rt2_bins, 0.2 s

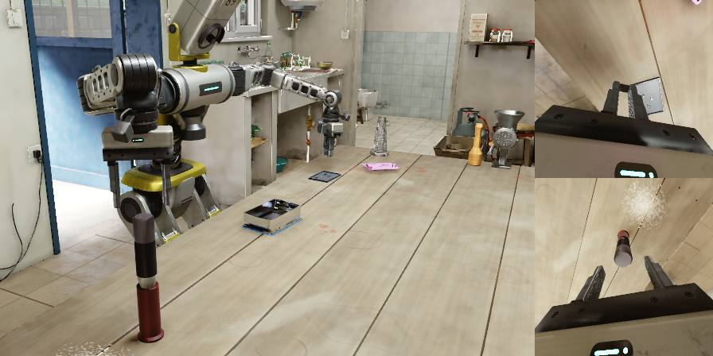R 396 -653 264, 0 -1 -100, -78 -62 0, 70. L 283 547 73, -2 -3 -100, 78 -62 0, 17. Base. Camera 967 -1302 553, -44 85 -29, 89 46 1

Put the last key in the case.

0 128 128 128 128 128 128 94 130 91 128 126 128 96 240 128 128 128
